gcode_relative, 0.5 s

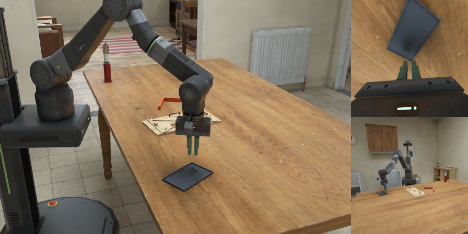R 589 -311 823, 2 10 -99, -99 15 0, 10. Base. Camera 491 -1420 1420, 3 92 -39, 100 -3 0

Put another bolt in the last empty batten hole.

G91 G1 X-5.9 Y-26.7 Z-24.0 A-4.4 B0.2 C-1.0 S10.2
